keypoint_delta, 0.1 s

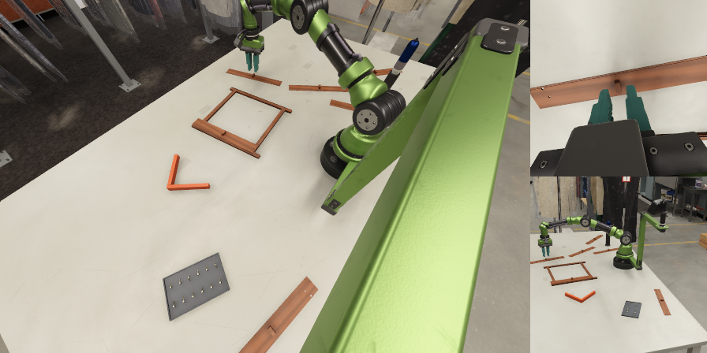R -56 480 838, 0 100 -1, 93 0 -38, 22. Camera 528, 0 88 48, 100 0 0

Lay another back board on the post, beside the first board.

R500520501
